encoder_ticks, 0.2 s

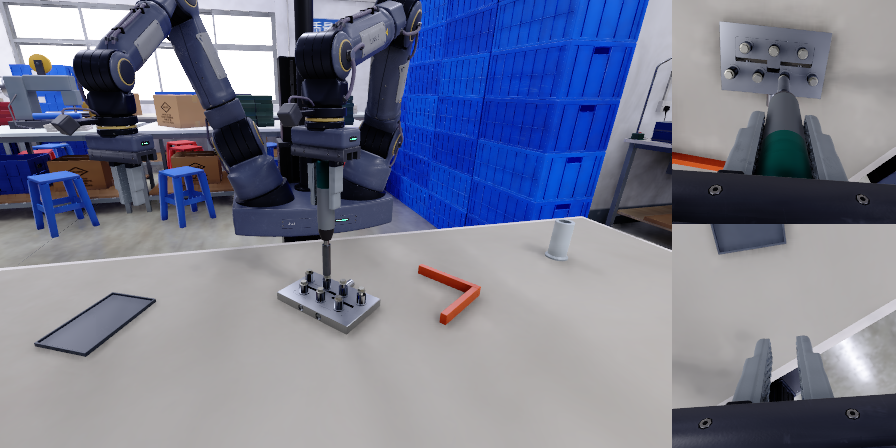R joints 2 3 -24 111 -20 60 13, 332 -400 174, 0 -1 -100, -50 -87 1, 20. L joints -35 46 0 74 -18 72 -9, 485 -50 193, 1 0 -100, -78 -63 -1, 31. Torso joints 450. Base. Camera 1046 -164 369, -91 22 -36, 23 97 0
2074,2079,1772,3306,1823,2725,2193,20,1651,2572,2052,2886,1844,2873,1945,31,450,0,0,2048

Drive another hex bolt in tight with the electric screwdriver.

2073,2079,1772,3306,1823,2726,2193,20,1653,2575,2054,2887,1847,2872,1943,0,449,0,0,2048
